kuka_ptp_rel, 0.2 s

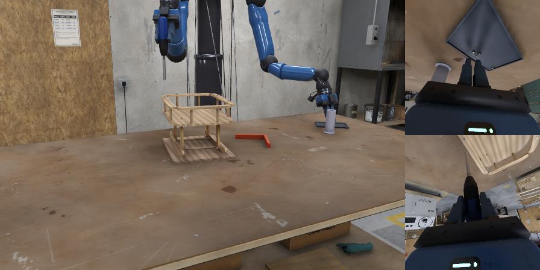R joints 14 35 109 -5 -106 5, 648 -380 412, 57 -23 -79, 39 92 1, 36. L joints 28 12 77 9 -65 -20, 553 434 37, 41 8 -91, -18 98 0, 10. Torso joints 724. Base. Camera 1982 -561 406, -94 23 -26, 24 97 0

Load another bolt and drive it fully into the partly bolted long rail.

R: GRIP(0.3)
L: PTP_REL {A1 0.00, A2 -0.02, A3 0.05, A4 0.00, A5 -0.02, A6 0.01}
